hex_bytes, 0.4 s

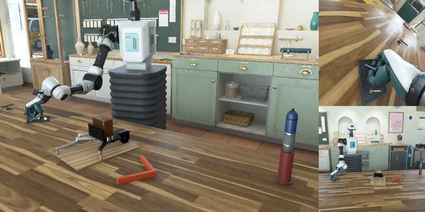R -668 475 1418, -3 99 -10, -97 0 26, 5, tips 18 33 106, 18 61 108, 7 43 74, -10 40 66, -22 39 59. Base. Camera 474, 0 27 96, 100 0 0

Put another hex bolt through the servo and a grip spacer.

800800800800800800FFF8008337FD8077C0802800800800800800800800800800800800800
